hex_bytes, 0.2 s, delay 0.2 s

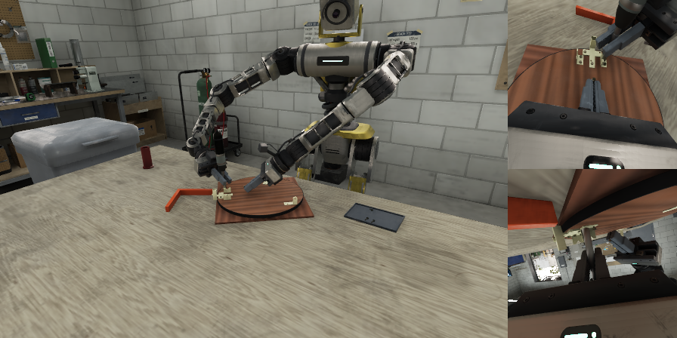R -110 414 937, 59 37 -72, 78 -2 63, 11. L -34 437 923, -78 62 4, 5 1 100, 2. Base. Camera 481, -1 37 93, 100 4 0

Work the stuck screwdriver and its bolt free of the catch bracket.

7FF80D8027778047C8F28800800800800800800FFF800800800
